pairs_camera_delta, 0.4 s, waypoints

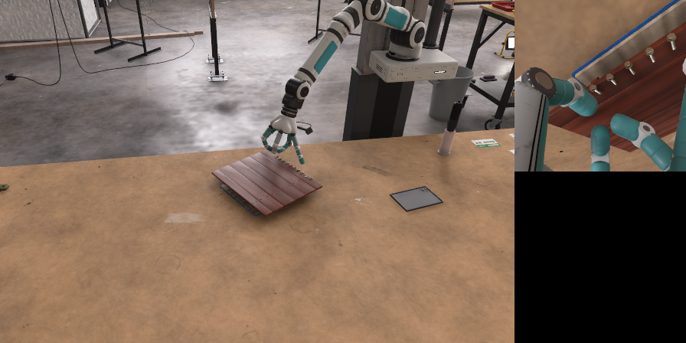R 67 -73 1544, -31 90 30, -72 -2 -70, 20, tips 0 -18 133, 111 -36 131, 10 14 133, -10 15 132, -113 -37 129. Base. Camera 864, 0 -83 -56

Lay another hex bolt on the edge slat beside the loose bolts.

position x=+0 y=-1 z=-3 rotation rx=+0.0 ry=+0.4 rz=+0.3 grip=+3 thumb thumb_x=+0 thumb_y=-2 thumb_z=+0 index index_x=+2 index_y=+0 index_z=-2 middle middle_x=+2 middle_y=+2 middle_z=+0 ring ring_x=-1 ring_y=+2 ring_z=+0 little little_x=+1 little_y=+0 little_z=+0 | base forward=+0 left=+0 turn_left=+0.0
